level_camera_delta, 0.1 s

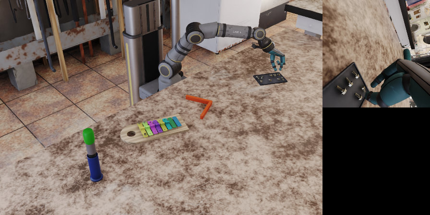R 574 910 1605, 7 92 -39, 98 0 19, 4, tips 13 27 104, 13 52 105, 5 36 62. Base. Camera 967, -2 58 82, 100 3 0

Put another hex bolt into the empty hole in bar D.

R470500507500520500499t500500500i500500500m500500500 B500500500
